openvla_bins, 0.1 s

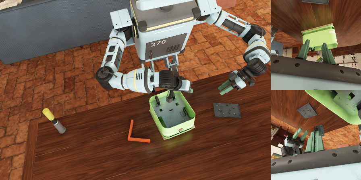R 290 3 1074, 71 26 65, -67 -3 74, 1. L 481 2 1129, -62 57 54, -15 59 -80, 35. Base. Camera 1862, -13 -63 -77

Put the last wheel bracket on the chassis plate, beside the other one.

123 132 128 141 131 148 1 135 132 131 121 153 126 72 128 128 128
